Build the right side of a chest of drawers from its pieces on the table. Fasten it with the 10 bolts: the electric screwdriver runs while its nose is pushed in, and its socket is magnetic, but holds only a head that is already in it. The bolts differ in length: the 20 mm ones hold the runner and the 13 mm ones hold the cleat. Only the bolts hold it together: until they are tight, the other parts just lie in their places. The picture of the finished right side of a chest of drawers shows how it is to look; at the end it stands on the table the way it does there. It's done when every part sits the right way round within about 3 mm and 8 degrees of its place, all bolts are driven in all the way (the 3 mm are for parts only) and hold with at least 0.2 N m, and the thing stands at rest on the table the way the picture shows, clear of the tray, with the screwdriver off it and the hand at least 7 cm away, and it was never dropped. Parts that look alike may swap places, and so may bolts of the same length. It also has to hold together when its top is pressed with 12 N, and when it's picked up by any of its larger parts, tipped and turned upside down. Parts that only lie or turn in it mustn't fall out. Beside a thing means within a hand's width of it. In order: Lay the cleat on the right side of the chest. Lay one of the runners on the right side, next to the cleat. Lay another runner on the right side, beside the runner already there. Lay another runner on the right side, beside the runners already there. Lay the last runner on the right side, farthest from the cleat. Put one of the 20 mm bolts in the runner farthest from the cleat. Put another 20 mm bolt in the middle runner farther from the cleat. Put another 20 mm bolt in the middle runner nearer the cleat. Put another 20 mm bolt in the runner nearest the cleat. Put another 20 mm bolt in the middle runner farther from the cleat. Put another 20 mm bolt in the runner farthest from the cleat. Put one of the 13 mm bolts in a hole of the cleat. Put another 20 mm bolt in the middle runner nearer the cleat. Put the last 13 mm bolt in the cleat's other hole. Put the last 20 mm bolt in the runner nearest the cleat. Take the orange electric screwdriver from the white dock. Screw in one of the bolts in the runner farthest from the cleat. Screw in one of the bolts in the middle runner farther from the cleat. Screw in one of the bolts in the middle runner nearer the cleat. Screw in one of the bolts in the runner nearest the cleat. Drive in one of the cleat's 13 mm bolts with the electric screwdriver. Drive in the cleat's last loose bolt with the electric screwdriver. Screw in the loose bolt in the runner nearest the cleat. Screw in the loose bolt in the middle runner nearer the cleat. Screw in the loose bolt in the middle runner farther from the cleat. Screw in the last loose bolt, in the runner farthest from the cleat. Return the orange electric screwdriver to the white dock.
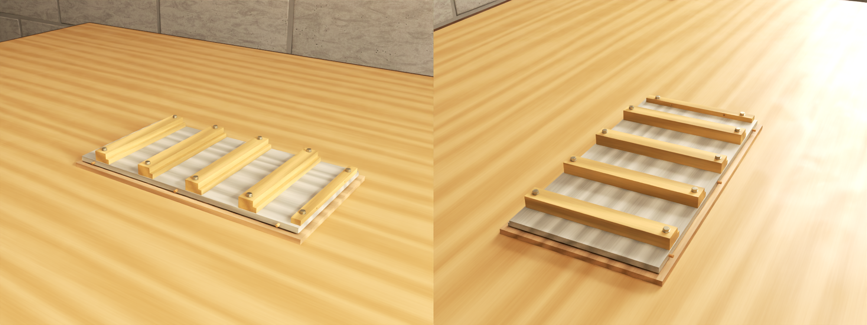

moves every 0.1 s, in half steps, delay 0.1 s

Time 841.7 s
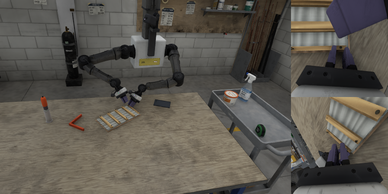C532 R478725577553576463428563528009e381667626 L482739583449576460445506583014e584686618

R556502531554556481500 L502480497502496501500
R563504531552558487500 L503472495506492501500
R567508531552560492500 L517466484515482502500
R577506539551560489500 L532464463521468508500
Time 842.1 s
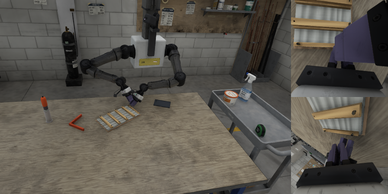C532 R486724581547583469459552575007e387673619 L487736583448577462438498579014e590686619

R587512553551562489500 L543466437531452514500
R499500502497498501500 L497500501498502499500
R477504500484464504500
hold
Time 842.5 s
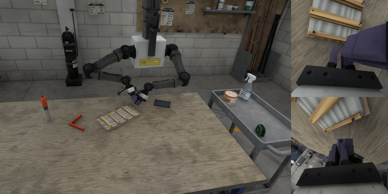C532 R488723580543584467470548582009e390675617 L491735582447575460435495576014e593686620

hold
hold
hold
L497500501
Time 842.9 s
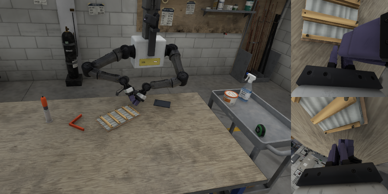C532 R489724580544584469468547582008e390675617 L491735582449577461434494575014e592686619

hold
hold
hold
hold
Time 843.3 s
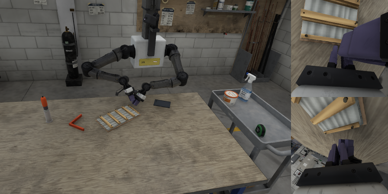C532 R488724580544584469468547582008e390675617 L491735582449577461434494575014e592686619

hold
hold
hold
hold
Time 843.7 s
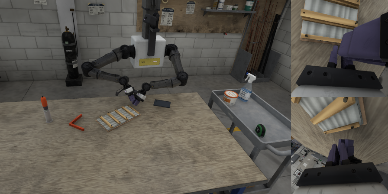C532 R488724580544584469468547582008e390675617 L490735582449577461434494575014e592686619

hold
hold
hold
hold
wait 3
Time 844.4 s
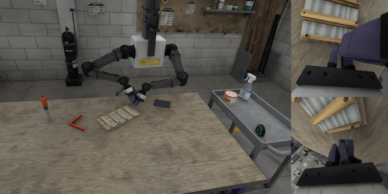C532 R488724580544584469468547582008e390675617 L490735582449577461434494575014e592686619

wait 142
L501500498
L507500497
L510500495
L513498494
L514498492
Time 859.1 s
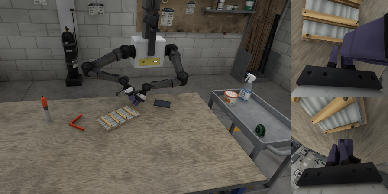C532 R488724581544584469468547582008e390675617 L492735582449577461434494575014e593685620

R499502502500500500500 L513498494
L513500494
L512500496
L512500496
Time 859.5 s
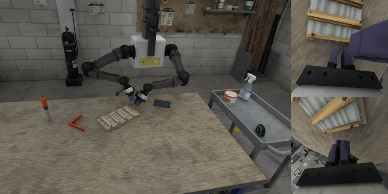C532 R488724581544584469468547582009e390675617 L494735580449577461434494575014e595685620

L511500497
L511502497
L512502496
L510500495
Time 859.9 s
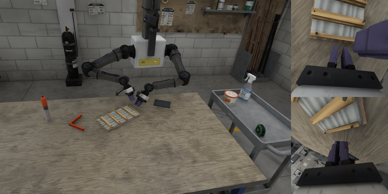C532 R488724581544584469468547582009e390675617 L497735579449577461434494575014e597684620

L510498495
L509500496
L509500496
L509500496
